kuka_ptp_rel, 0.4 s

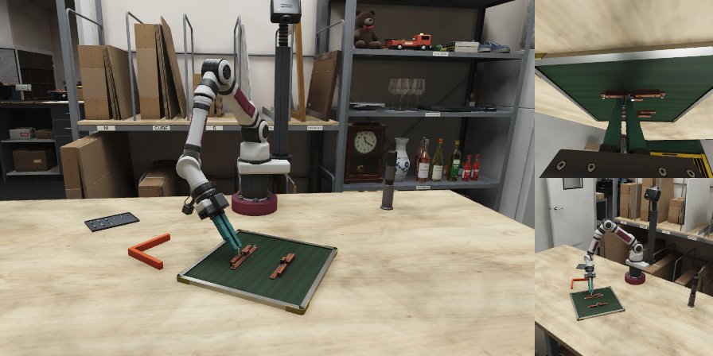R joints 34 45 112 56 49 -155, 408 -90 807, 40 48 -78, -75 66 1, 6. Camera 1264 -126 1212, -96 13 -25, 13 99 2

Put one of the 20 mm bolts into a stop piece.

PTP_REL {A1 0.01, A2 0.44, A3 -0.06, A4 0.43, A5 -0.16, A6 -0.48}
GRIP(0.0)
